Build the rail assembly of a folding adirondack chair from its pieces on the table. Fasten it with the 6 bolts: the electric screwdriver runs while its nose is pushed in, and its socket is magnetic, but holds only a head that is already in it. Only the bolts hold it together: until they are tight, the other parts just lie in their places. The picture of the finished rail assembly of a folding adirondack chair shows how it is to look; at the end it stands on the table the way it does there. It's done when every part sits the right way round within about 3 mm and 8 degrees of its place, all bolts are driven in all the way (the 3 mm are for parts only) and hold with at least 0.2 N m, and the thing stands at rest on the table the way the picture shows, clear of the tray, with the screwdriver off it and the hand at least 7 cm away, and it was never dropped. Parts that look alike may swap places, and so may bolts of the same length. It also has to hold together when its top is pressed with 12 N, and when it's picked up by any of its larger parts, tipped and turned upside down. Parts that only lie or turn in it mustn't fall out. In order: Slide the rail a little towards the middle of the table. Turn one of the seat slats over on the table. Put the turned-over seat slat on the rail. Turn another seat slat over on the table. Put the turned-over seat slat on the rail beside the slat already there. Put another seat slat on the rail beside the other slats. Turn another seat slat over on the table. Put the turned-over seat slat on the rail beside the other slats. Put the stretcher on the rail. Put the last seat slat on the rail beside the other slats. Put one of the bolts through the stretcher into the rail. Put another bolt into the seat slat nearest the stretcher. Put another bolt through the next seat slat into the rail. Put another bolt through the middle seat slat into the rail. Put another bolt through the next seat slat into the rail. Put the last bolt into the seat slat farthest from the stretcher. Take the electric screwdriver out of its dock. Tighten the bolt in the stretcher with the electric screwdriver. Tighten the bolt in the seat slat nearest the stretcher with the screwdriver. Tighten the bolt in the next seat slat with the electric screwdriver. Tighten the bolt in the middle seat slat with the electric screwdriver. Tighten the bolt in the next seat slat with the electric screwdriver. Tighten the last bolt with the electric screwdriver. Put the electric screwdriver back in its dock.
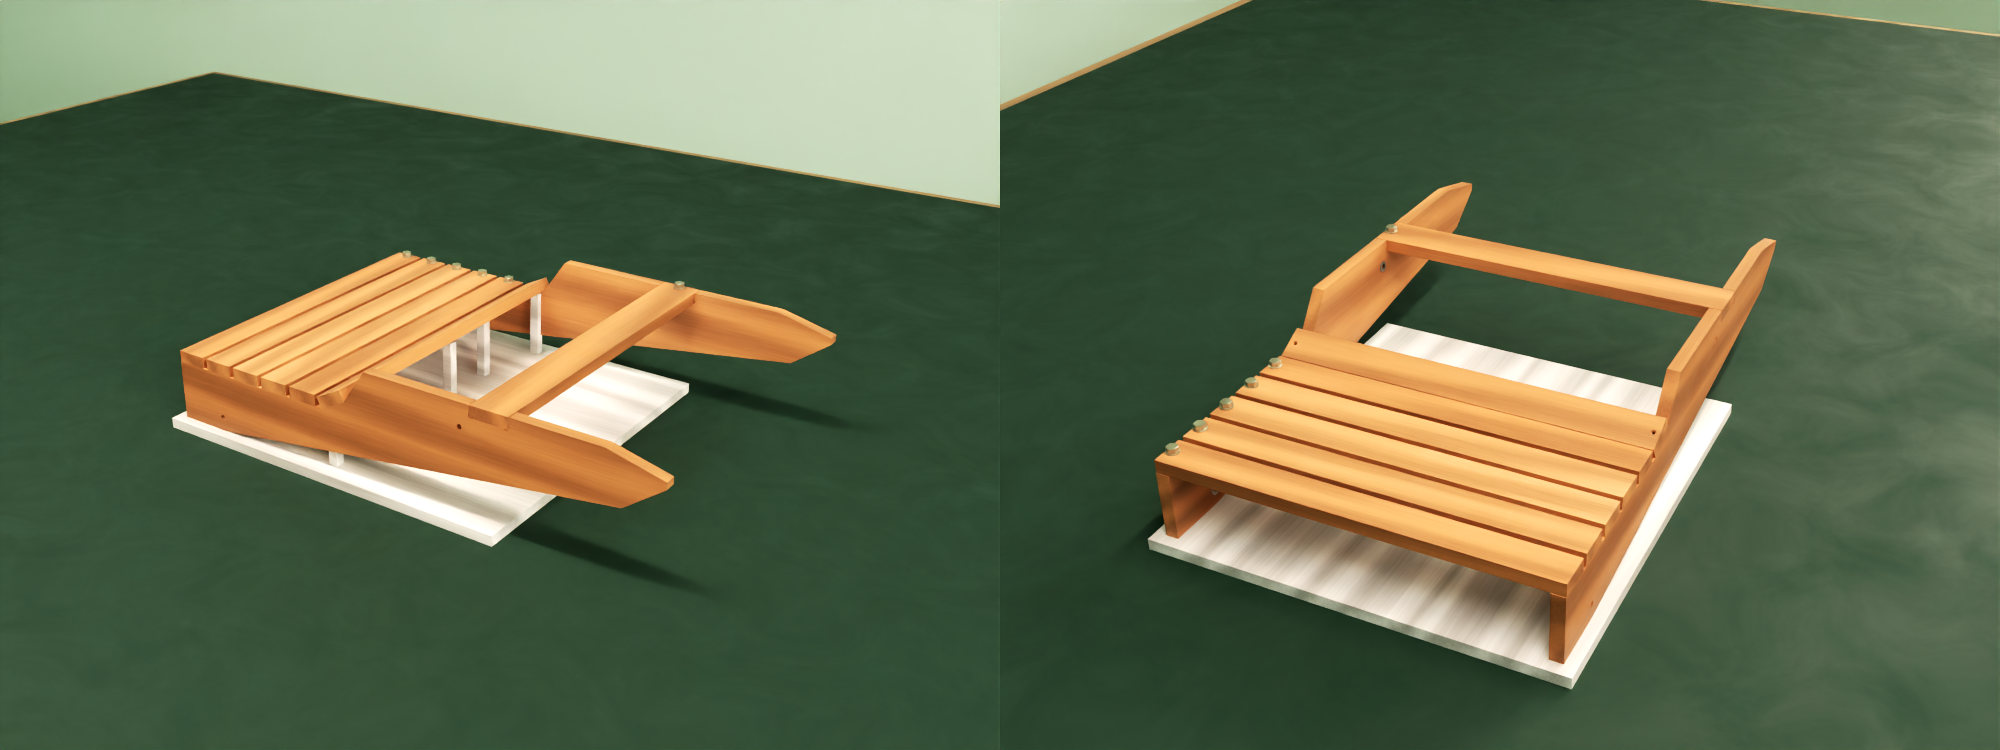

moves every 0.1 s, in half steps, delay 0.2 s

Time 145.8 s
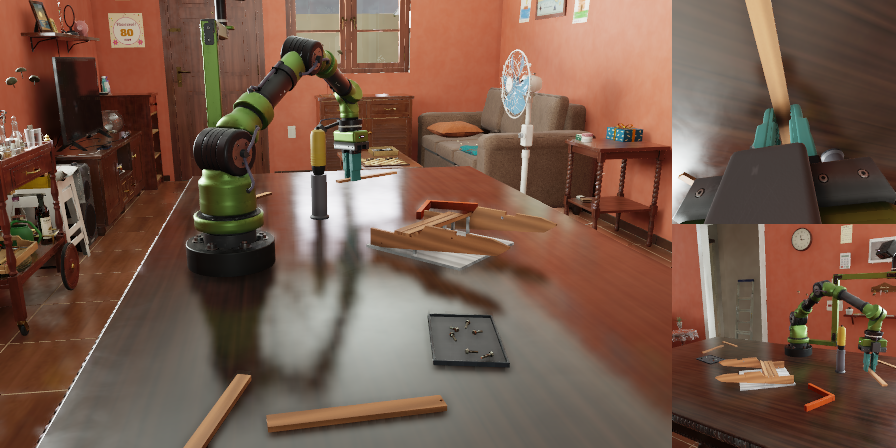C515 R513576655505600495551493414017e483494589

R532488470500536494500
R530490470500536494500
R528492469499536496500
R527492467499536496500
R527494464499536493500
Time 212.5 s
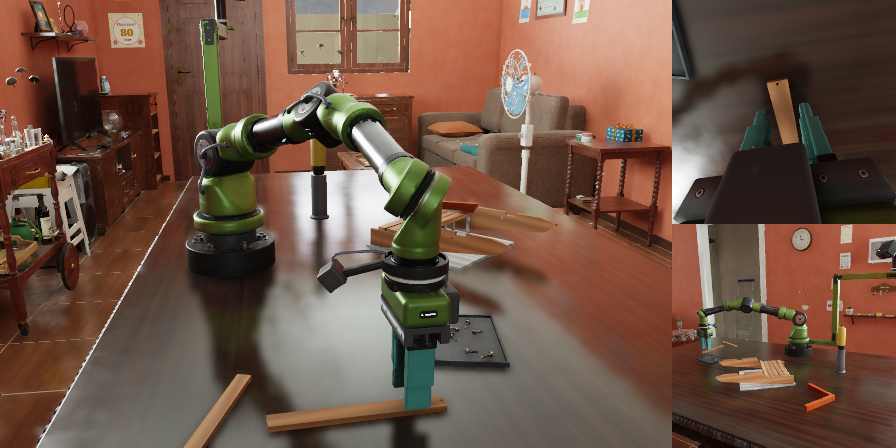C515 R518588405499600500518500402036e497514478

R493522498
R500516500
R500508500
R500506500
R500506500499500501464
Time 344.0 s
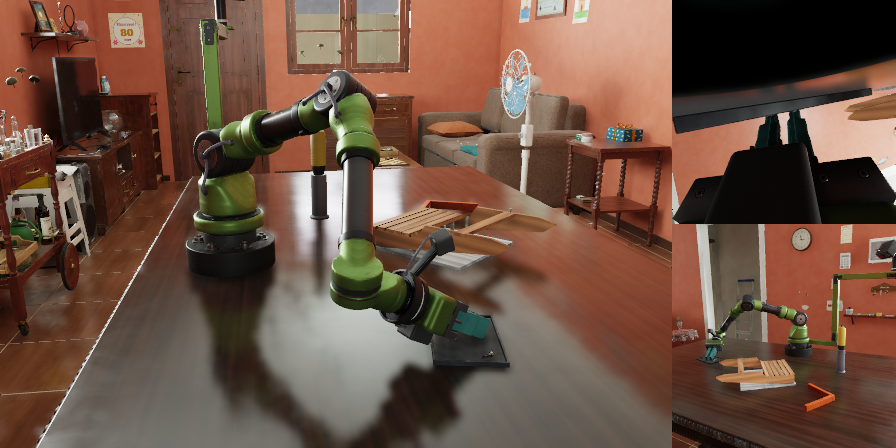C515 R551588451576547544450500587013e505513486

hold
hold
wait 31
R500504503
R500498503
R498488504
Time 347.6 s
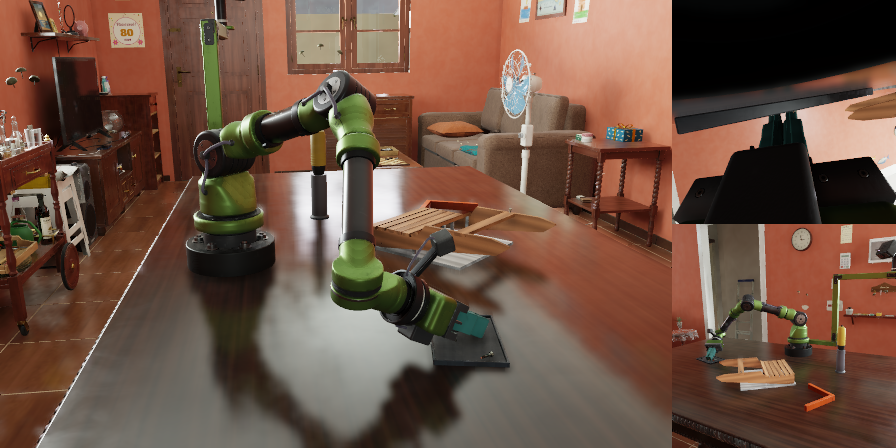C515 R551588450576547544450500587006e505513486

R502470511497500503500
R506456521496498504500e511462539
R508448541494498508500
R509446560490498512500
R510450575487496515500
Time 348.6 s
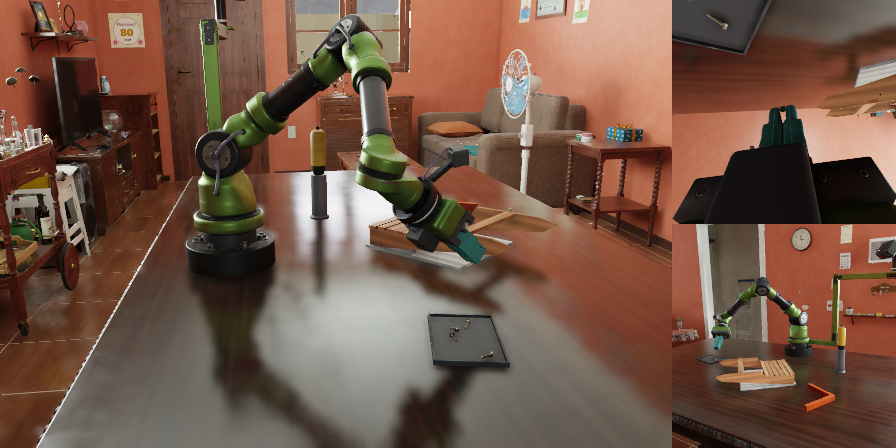C515 R555568479563568536446505584006e508489523

R512476598484494518500
R511478601482494519500e466484613
R514482601484494521500
R514486601485494522500
R513488600485494519500
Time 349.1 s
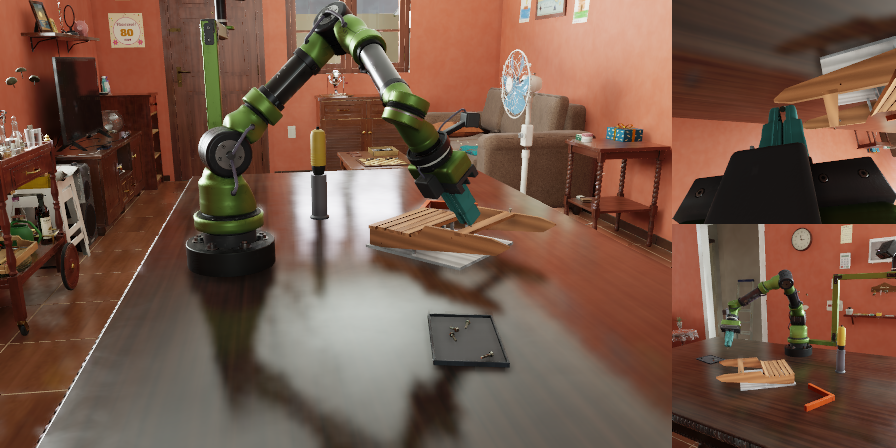C515 R558561505548584527441508581006e500483555

R513490600485494519500e463516583
R513492602485494522500
R511494604485492522500
R511498601486492521500
R510504599486494521500
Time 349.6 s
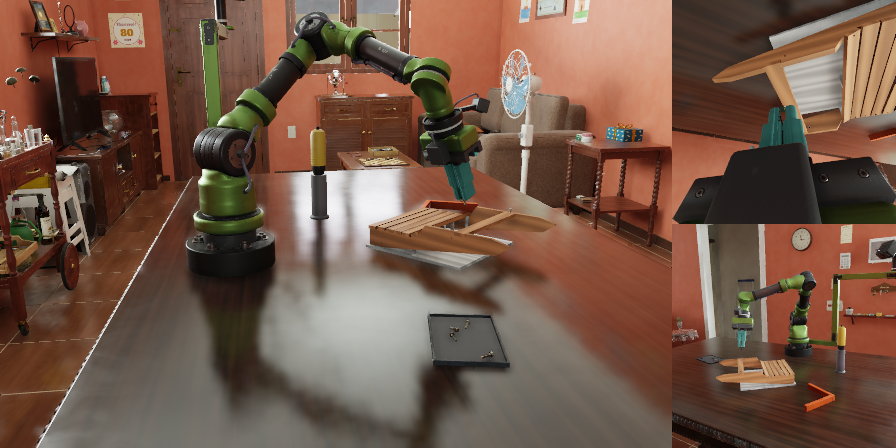C515 R561558532529594515435508576006e490486576

R510506599486494521500e488530541
R511506601486492521500
R513512597486494521500
R512518592488494522500
R514526583489494521500
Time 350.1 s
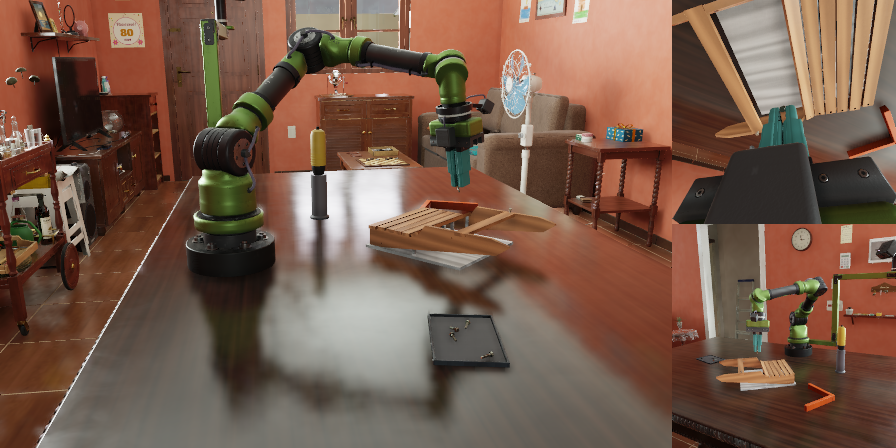C515 R564560559509600503429505571006e487494586

R513534570491496517500
R509538551494496511500
R506536533497498506500
R504526516
R503518503
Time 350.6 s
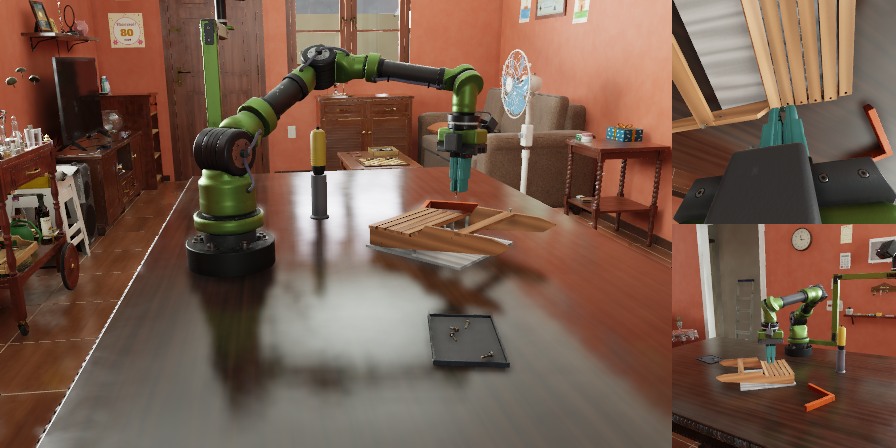C515 R567569576496600495426501568006e493502588

hold
hold
R500500500
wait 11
R504506504
R508514509
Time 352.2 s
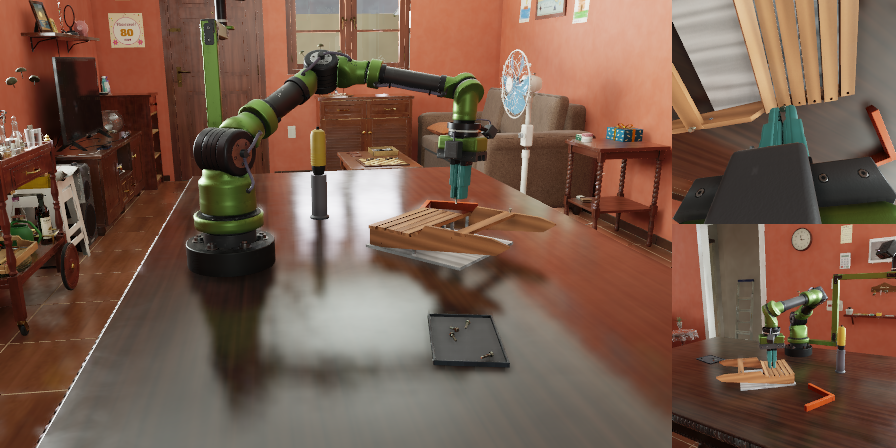C515 R567571576496600495426501568006e493503588

R508520509501500501500
R507522507
R506518503
R503514500
R500510500
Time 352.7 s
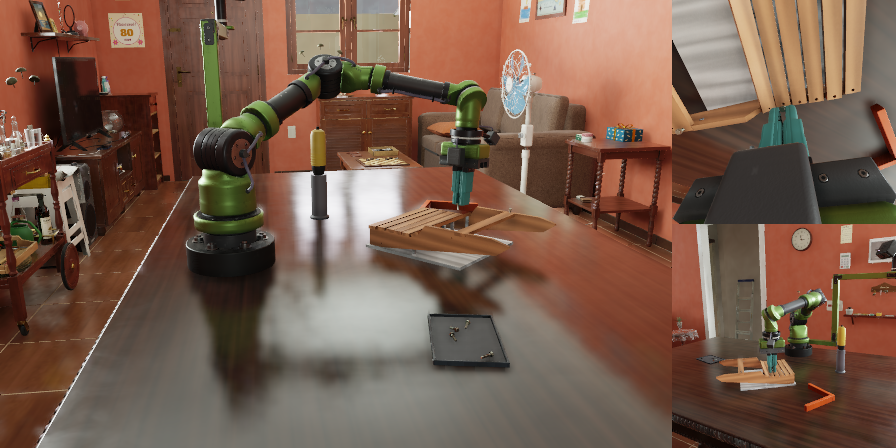C515 R569576578495600495426500568006e495506588

R497506500
R496504498499500501500
R496504498496500504500
R499504501488500511500
R503504503482500516500
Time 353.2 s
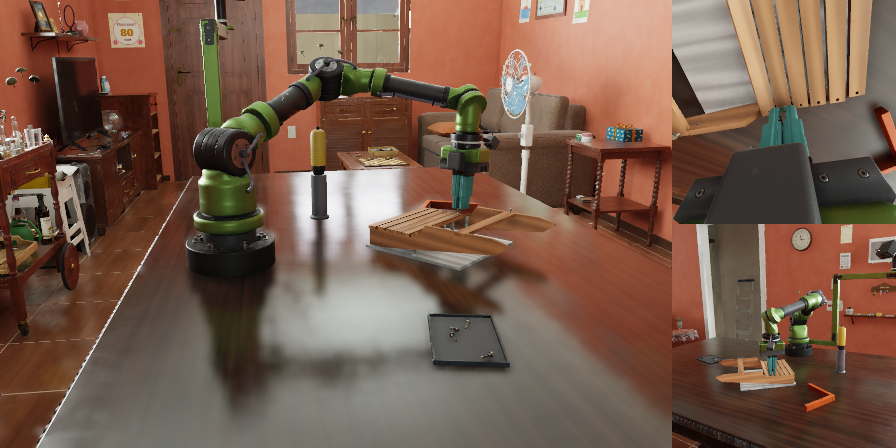C515 R569577578494600494426500568006e496507589

R504504502485500514500
R503502500491500508500
hold
hold
R500500500
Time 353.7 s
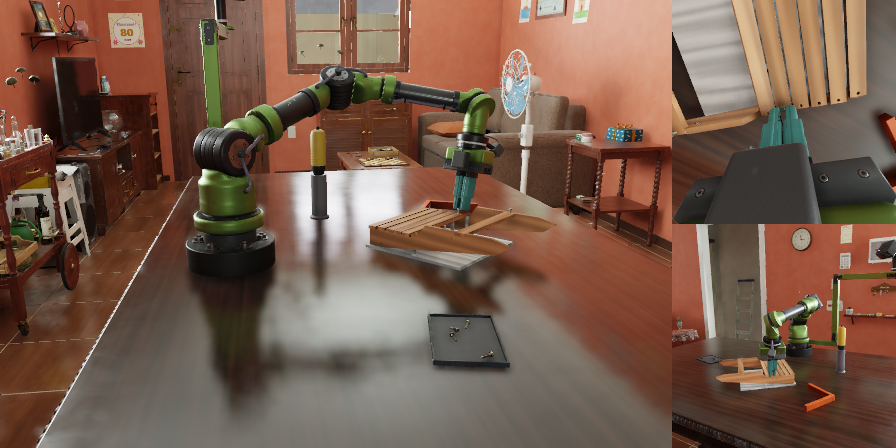C515 R569578578484597483426500568006e501512586

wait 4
R501502501
R503502503
R503502503
hold
R503504500
hold
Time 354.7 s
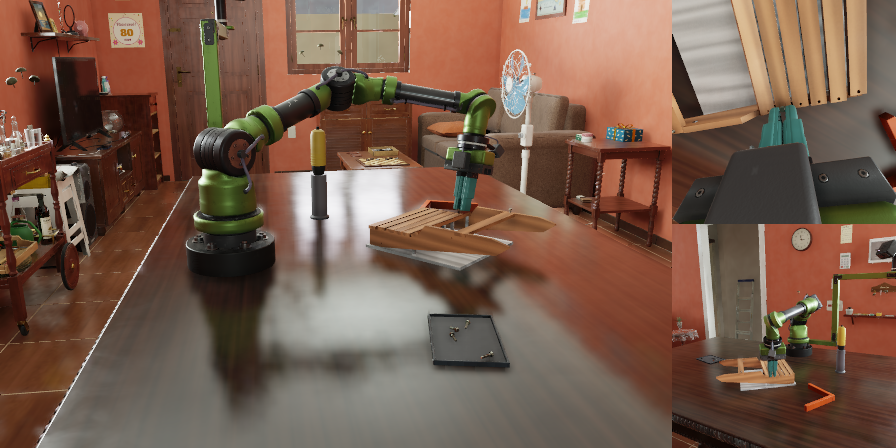C515 R570578578484597483426500568006e502512586

R500504500
R499504499
hold
R497504497
hold
R497504497
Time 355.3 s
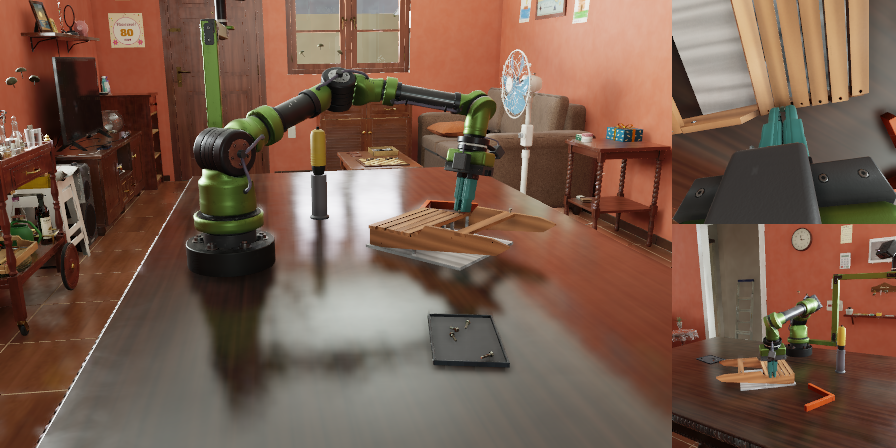C515 R570579578484597483426500568006e502513586

R497502497
hold
R499502499
R499502499499500501515
R499502499499500501504
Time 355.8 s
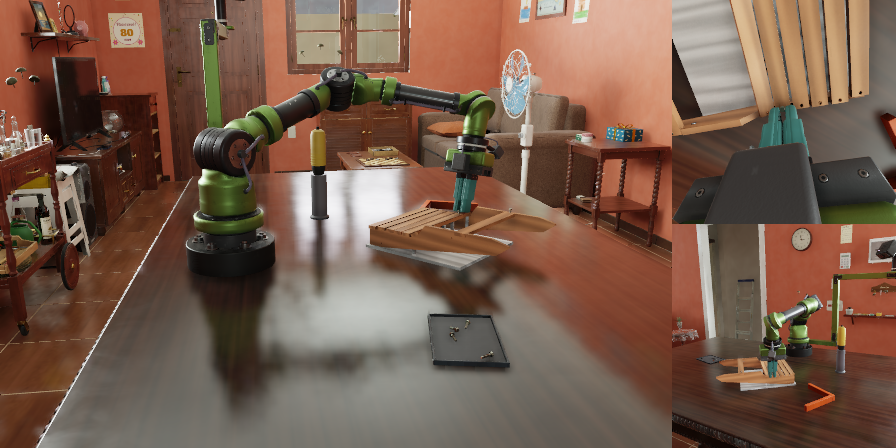C515 R570579578485598484426500568006e501512586

R499500499
R499496499
R501488499
R503476500
R501472501
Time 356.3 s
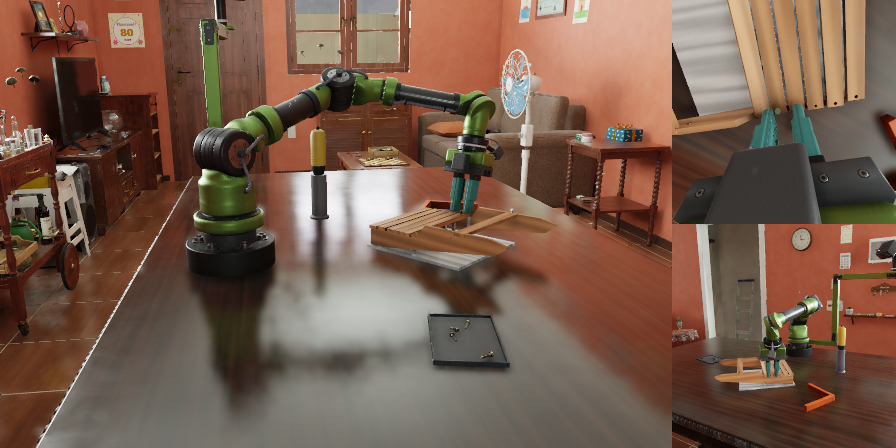C515 R569579578484597483427500568013e501512586

R500476500
R500484500
R500492500
hold
hold
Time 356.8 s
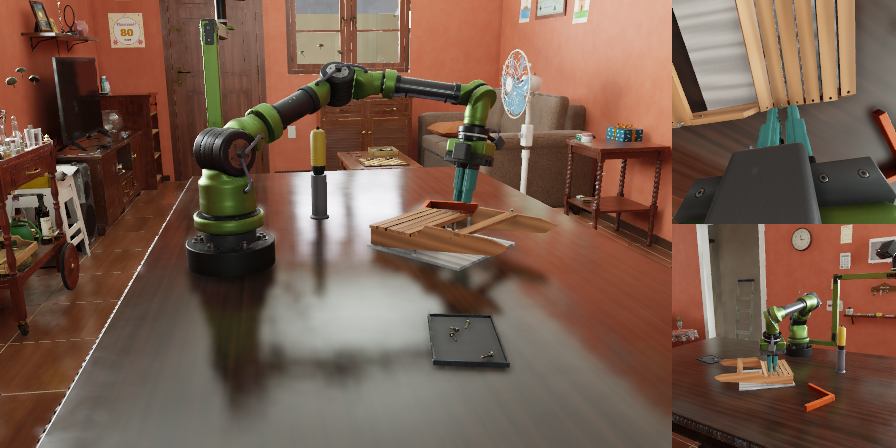C515 R570573578484597483426500568010e501510585

hold
hold
hold
hold
hold
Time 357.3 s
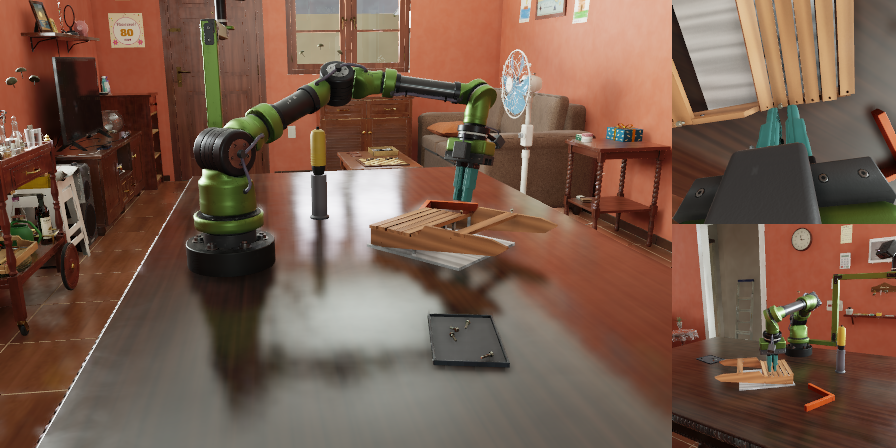C515 R570573578484597483427500568010e501510585

hold
hold
hold
hold
hold
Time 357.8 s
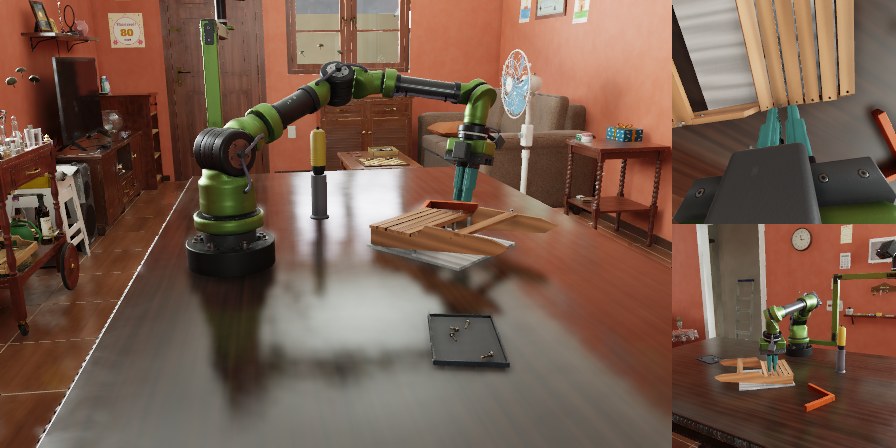C515 R570573578484597483427500568010e501510585

hold
hold
hold
hold
hold
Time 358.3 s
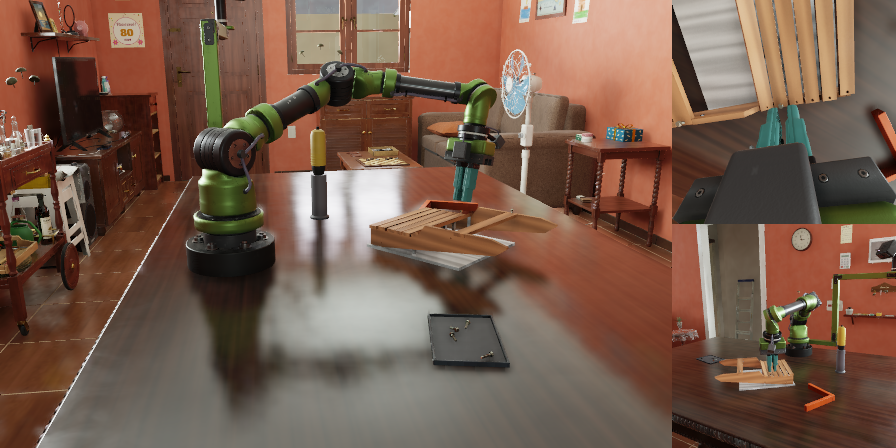C515 R570573578484597483427500568010e501510585

hold
hold
hold
hold
hold
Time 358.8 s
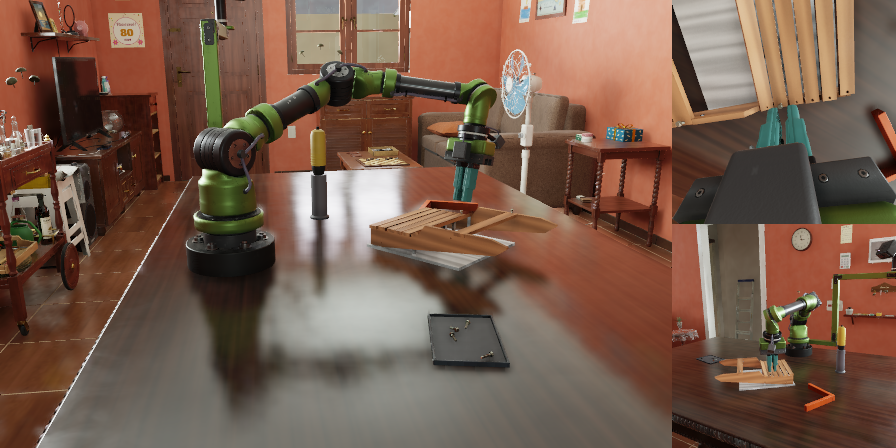C515 R570573578484597483427500568010e501510585

hold
hold
hold
hold
hold
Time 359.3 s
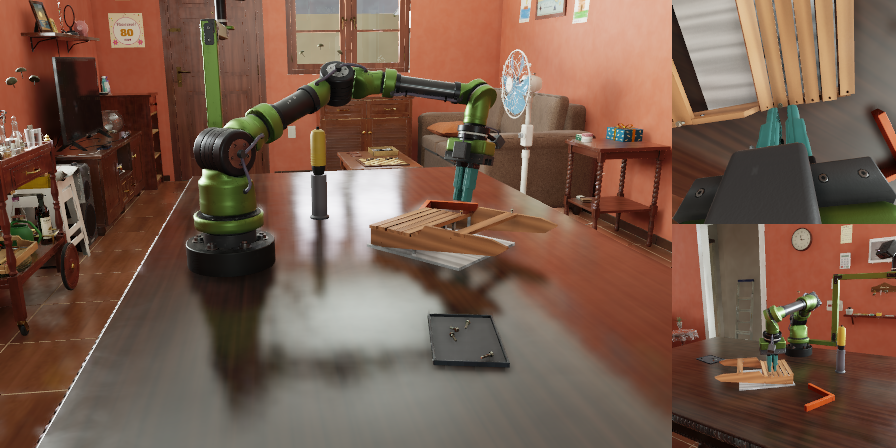C515 R570573578484597483427500568010e501510585

hold
hold
hold
hold
hold
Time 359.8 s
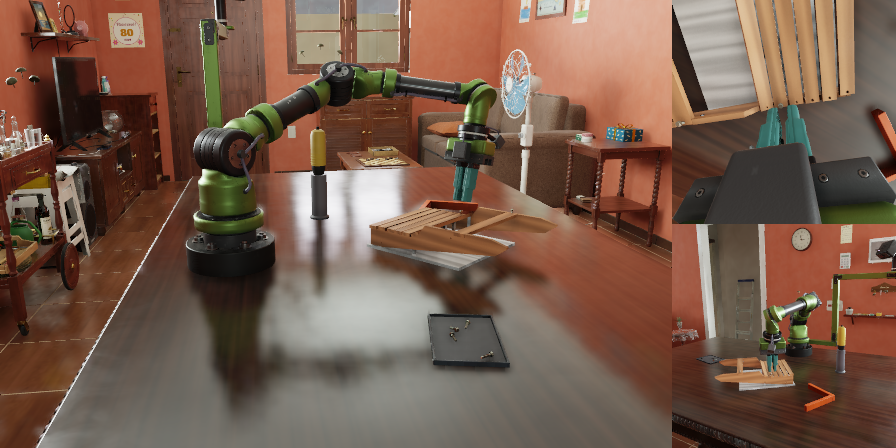C515 R570573578484597483427500568010e501510585

hold
hold
hold
hold
hold
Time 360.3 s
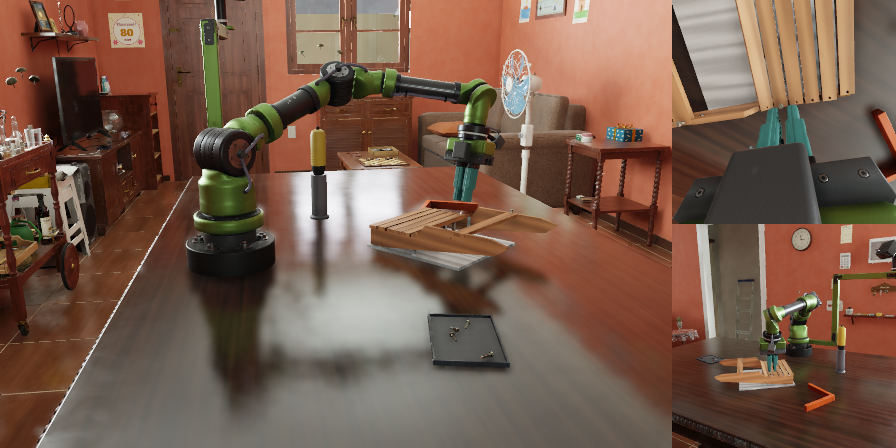C515 R570573578484597483427500568010e501510585

hold
hold
hold
hold
hold
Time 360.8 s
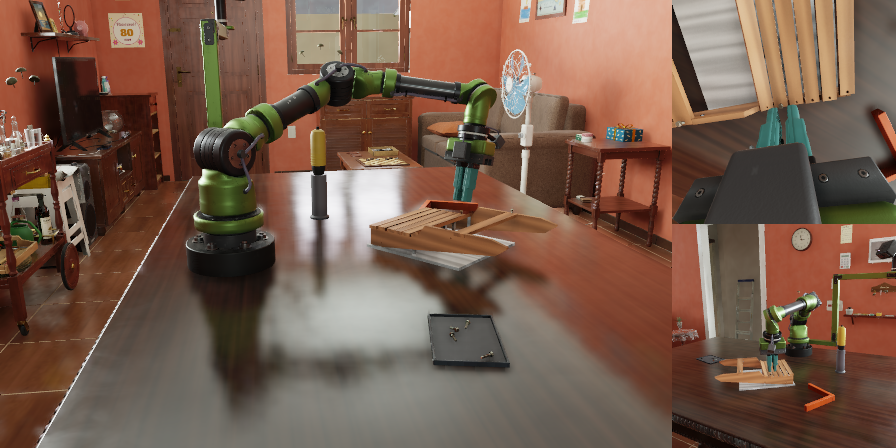C515 R570573578484597483427500568010e501510585

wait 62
R500496500
R500486500
R498476491503498500526
R494470479504494502500
R490468460508488503500e493476493
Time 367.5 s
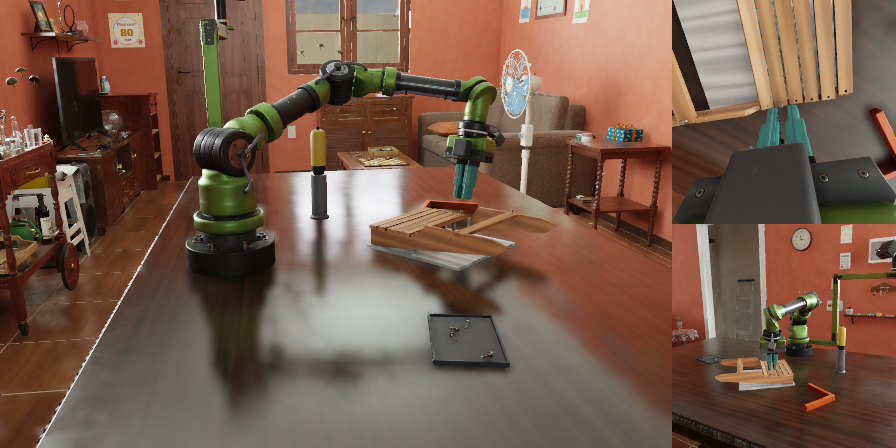C515 R569570577484597484426499567010e501508584

R487474439513482505500
R485484422515480505500
R481492414518478505500
R478496409520476504500
R477498407520474504500
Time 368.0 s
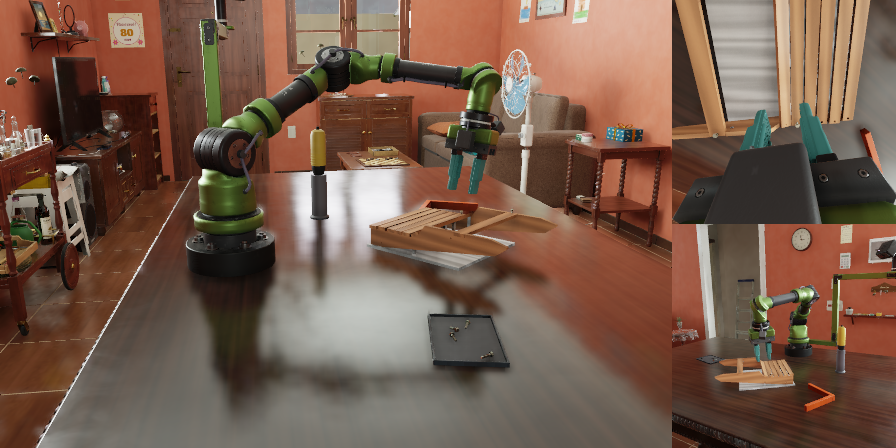C515 R566565560482598493417489554036e500500580

R477500407520474504500
R478502406520474504500e523490457
R480504404520474501500
R480506407520474501500
R477506410521474499500
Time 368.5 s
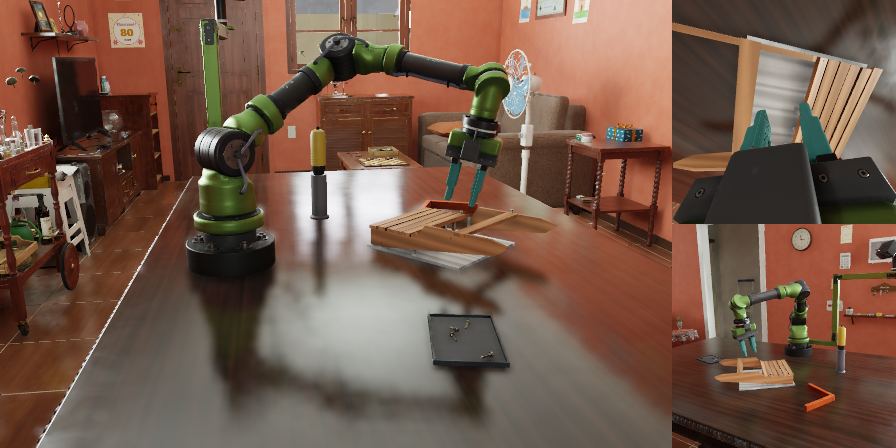C515 R559565535479598508407478529036e505496568

R477506410521476499500
R478508409520476498500
R478510406520474498500e531514428
R478510406521476497500
R478510406521476497500
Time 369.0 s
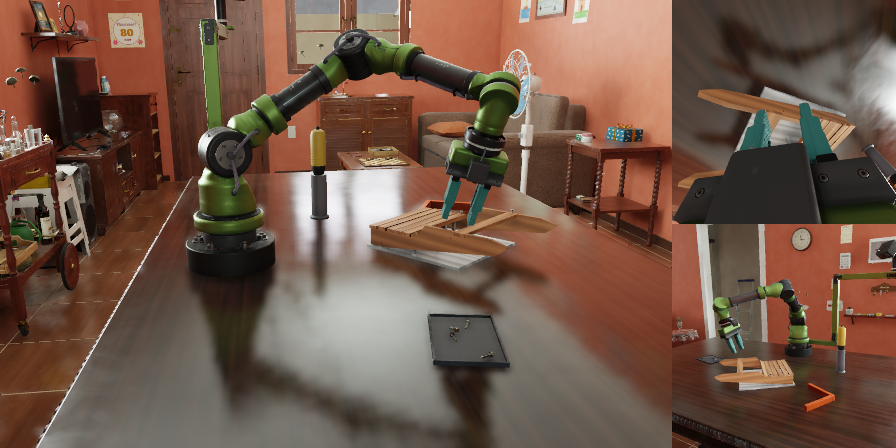C515 R553567510477595523403475502036e513496550

R480510407520476495500
R480512407521476494500
R480514407521478494500
R478516409520478492500
R477516410520478492500
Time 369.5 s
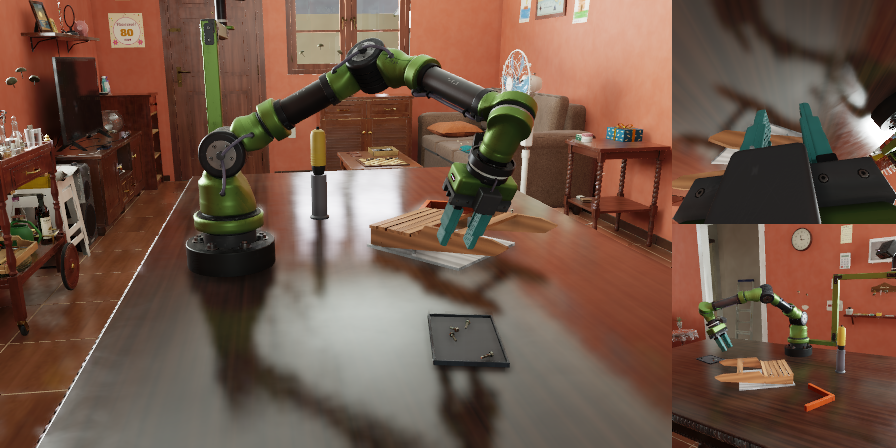C515 R548570484474589537405482476036e517502524

R478516411520478492500
R481520417520480492500
R483526429517484492500
R487530444513488493500
R492532464507492496500
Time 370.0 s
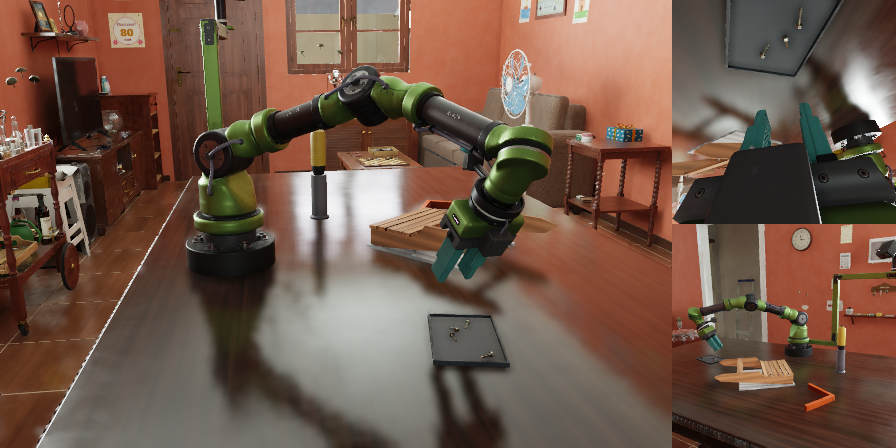C515 R542575461472583548410496456036e512515495

R495530480503496497500
R500522492
R502512496
R503504500500500500500
hold
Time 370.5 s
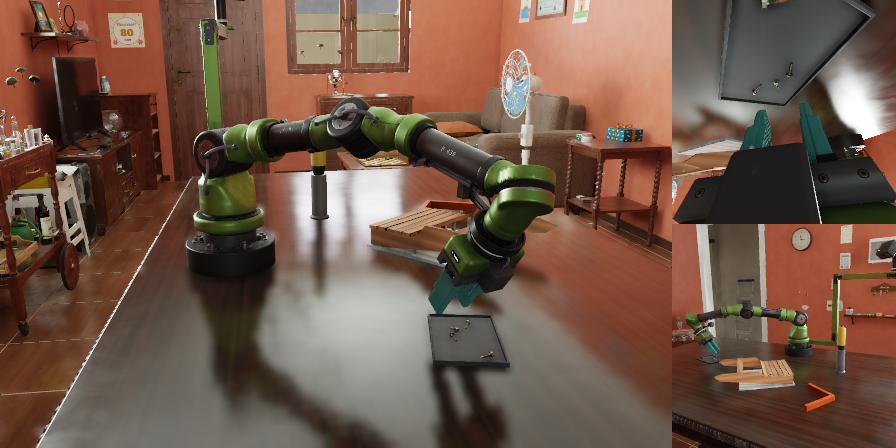C515 R541582456472582550412499452036e510523487

R500500500
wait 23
R500500500500500500477
R500504500
R500508500
R501514499
R503520500500502500500
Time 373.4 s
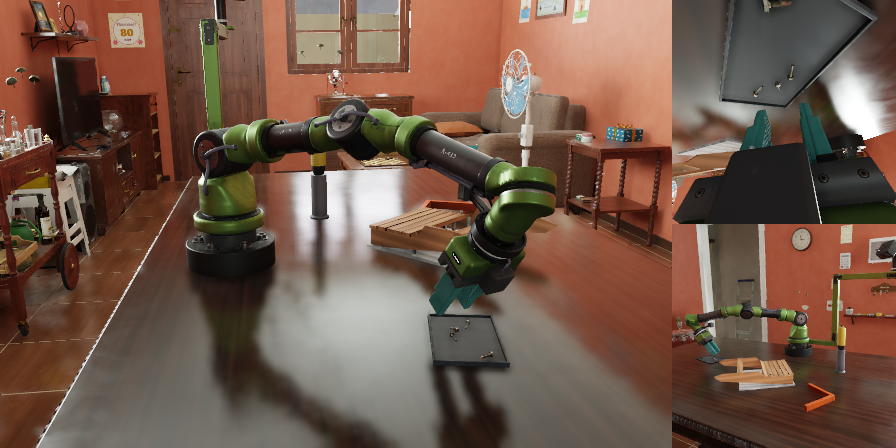C515 R541582456472582550412499452024e510524487

R503522500
R500520500
R500516500
R501512501
R500510500
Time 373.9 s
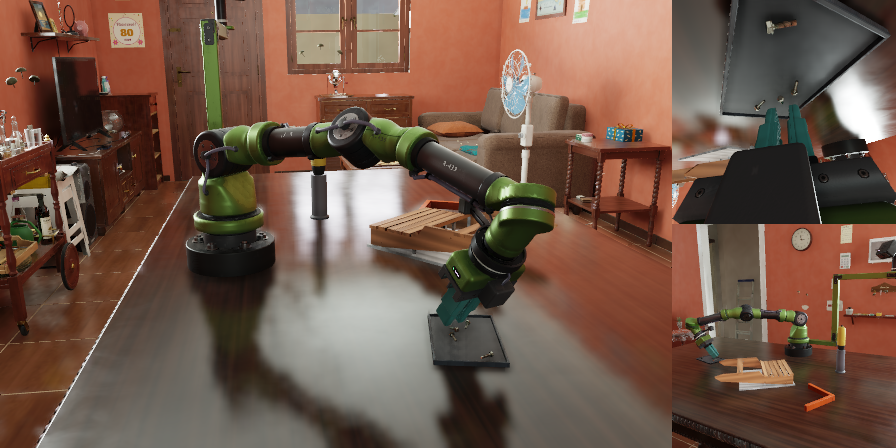C515 R541587456472582551412499453013e510527487

R500506500
R501504501
R501502501500500500487
hold
hold
hold
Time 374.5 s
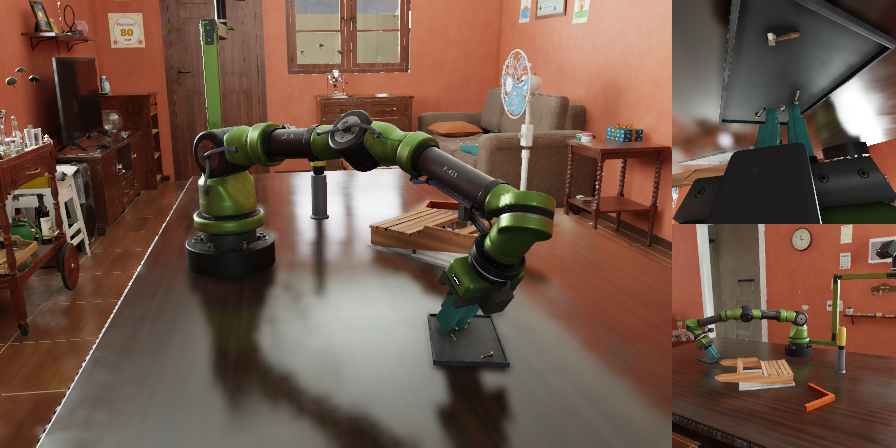C515 R541589456472582551412499453013e510527487

hold
hold
hold
hold
hold
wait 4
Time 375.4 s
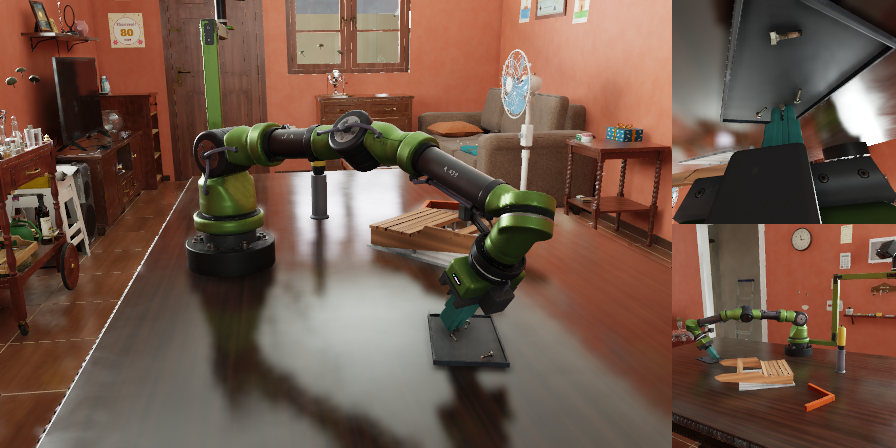C515 R541589456472582551412500453002e510527487

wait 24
R499498499
R500494497
R501488499497506500500
R501488499497510500500
R504488496496516498500
R506490495493524498500
R509496495493530498500
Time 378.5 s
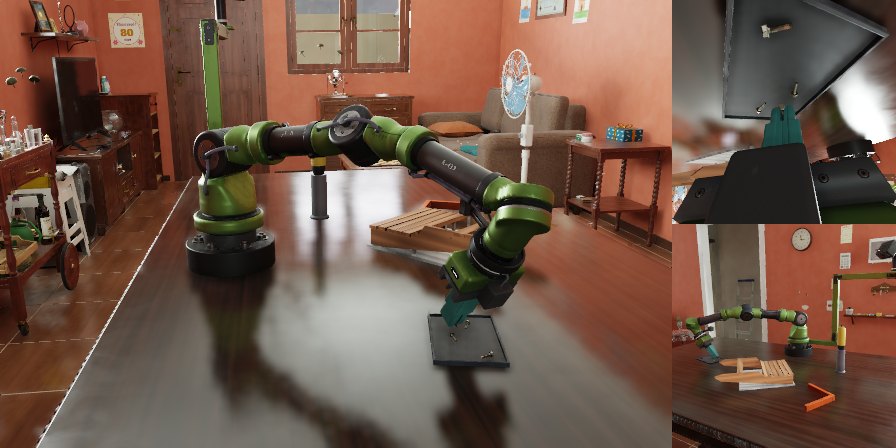C515 R542587455476583551409499459002e510524488

R509500495493532498500
R510500493494532500500
R510500493496534498500
R509502492496536498500
R510500493497534497500
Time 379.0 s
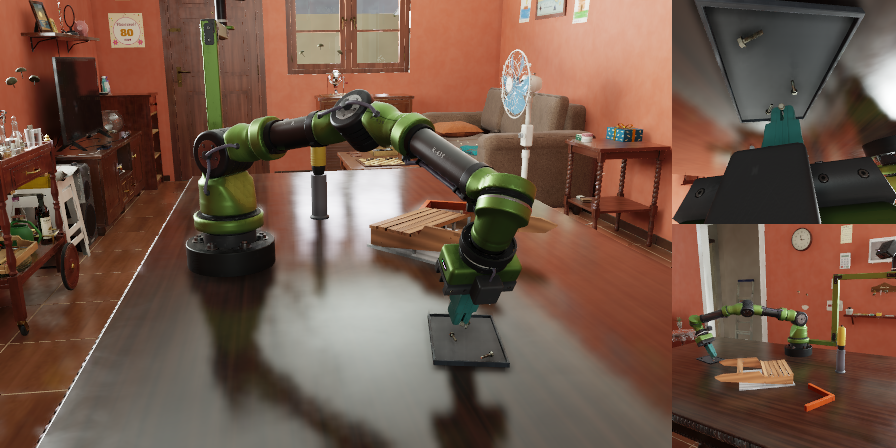C515 R544586454493586551401498489002e511519490

R512498495499534499500
R510500496501534499500
R509500495503534497500
R507498493503534497500e502492509
R509498495503534497500
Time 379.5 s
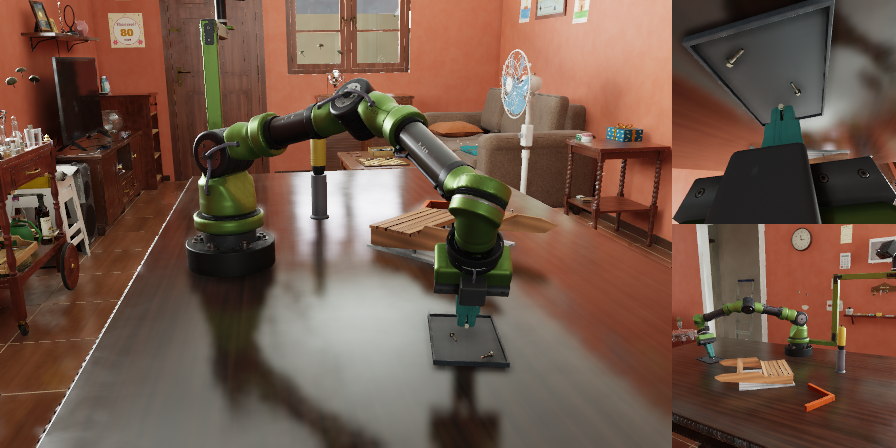C515 R547586452511586550402500521002e511515492

R509500495504534499500
R509500495507532499500
R507502496507528499500
R504504496506522497500
R504506496506518497500
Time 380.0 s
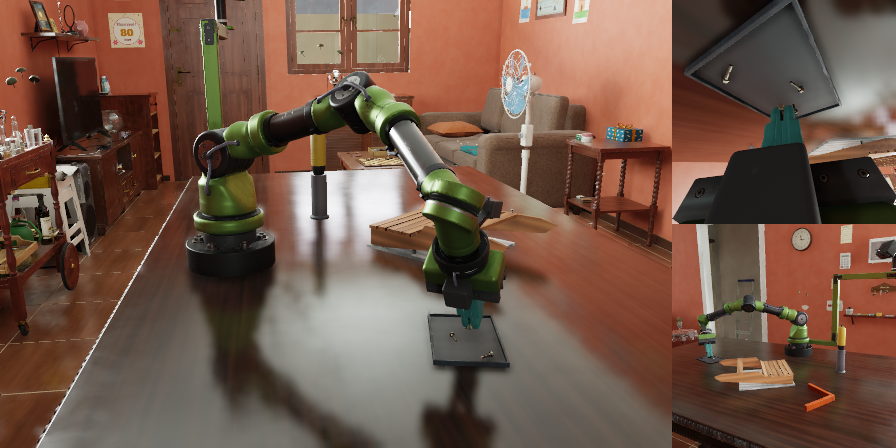C515 R549586451527584548413499549002e510513493

R503510497
R501512499500504500500
R500510500
R500508500
R500506500
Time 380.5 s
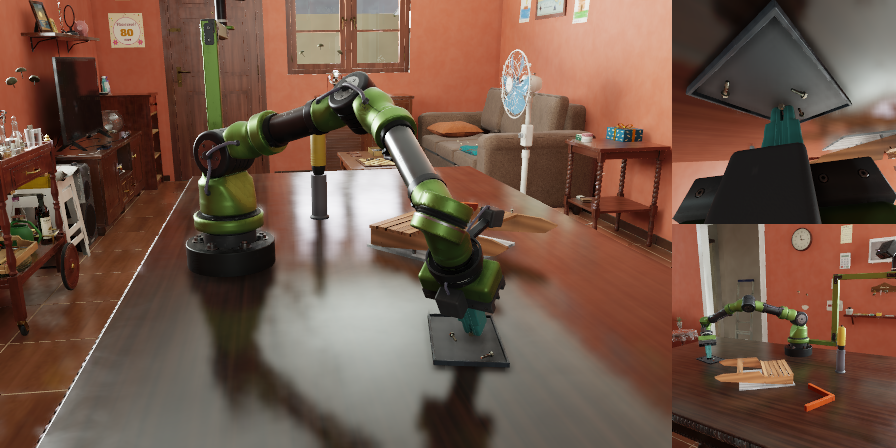C515 R550589451532582547418499557002e511514493

hold
R500504500
R500504500500500500515
R500504500500500500511
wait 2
R503504500500502500500
hold
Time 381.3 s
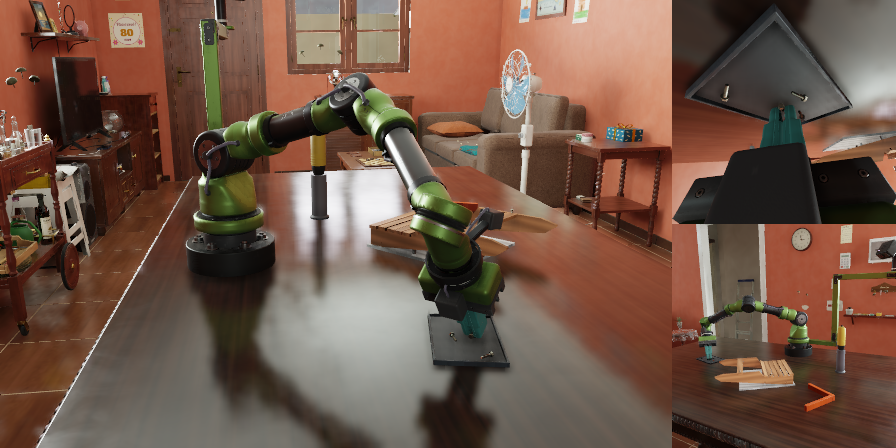C515 R549589451532582548418499557015e510514493

R500504500
R500502500501500499500
R500500500504500496500
R499498499512500492500
R499496496519500488500
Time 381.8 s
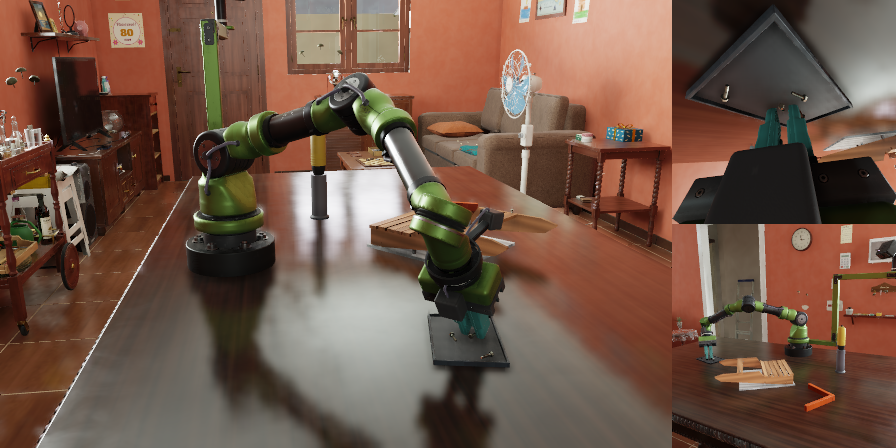C515 R550589451533581548418499557013e510514492

R497494494522500485500
R497496494523500484500
R497496494523500484500
R496496496522500483500
R496496496522500483500
